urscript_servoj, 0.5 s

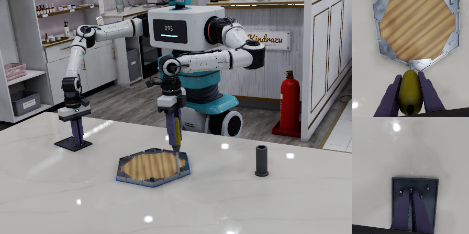R joints 90 23 -125 68 -75 58 -46, 549 -192 15, 0 0 -100, 100 -5 0, 7. L joints 76 56 -76 88 82 -92 140, 502 357 145, 0 1 -100, -94 -34 0, 34. Torso joints 372. Base. Camera 1464 1358 721, -66 -68 -34, -70 71 -7
servoj([1.5768, 0.3939, -2.1822, 1.1861, -1.3091, 1.0173, -0.8029]) # right
rq_move(241) # right
servoj([1.3268, 0.9836, -1.3285, 1.5274, 1.4292, -1.6059, 2.4450]) # left
rq_move(187) # left
set_torso([0.372])
set_base([0.000, 0.000, 0.0000])

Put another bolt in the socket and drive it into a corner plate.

servoj([1.5704, 0.3899, -2.1826, 1.1780, -1.3086, 1.0154, -0.8054]) # right
rq_move(255) # right
servoj([1.3184, 0.9823, -1.3304, 1.5237, 1.4260, -1.5965, 2.4428]) # left
rq_move(207) # left
set_base([0.000, 0.000, -0.0001])
